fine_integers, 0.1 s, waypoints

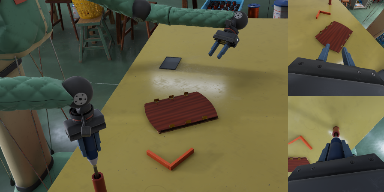R 614 -503 991, 1 0 -100, -71 -71 0, 36. L 913 252 962, -44 -71 -55, -84 54 -3, 40. Camera 1040 -1172 1655, -28 80 -54, 96 28 -9
61363,-50300,99074,29024,-12001,162,3559,91251,25202,96176,10467,-19470,5990,4027

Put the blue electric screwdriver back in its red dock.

61330,-50237,94271,29035,-11995,202,0,91270,25221,96156,10461,-19455,6000,4027
